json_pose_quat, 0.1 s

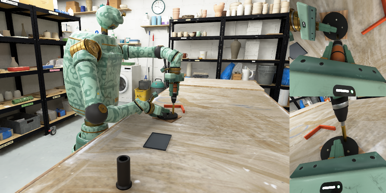R 472 -1 45, 70 65 -29, 68 -73 0, 0. L 508 -1 152, 0 0 -100, 71 71 0, 32. Base. Camera 535 -1092 385, -18 96 -23, 98 18 0
{"right": {"position": [0.472, -0.001, 0.045], "rotation": [0.218, -0.746, -0.294, -0.557], "gripper": 0.000}, "left": {"position": [0.508, -0.001, 0.152], "rotation": [0.000, 0.383, 0.924, -0.001], "gripper": 0.032}, "base": [0.000, 0.000, 0.000]}

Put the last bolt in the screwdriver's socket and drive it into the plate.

{"right": {"position": [0.472, -0.002, 0.041], "rotation": [0.217, -0.749, -0.295, -0.553]}, "left": {"position": [0.509, -0.001, 0.149], "gripper": 0.022}}
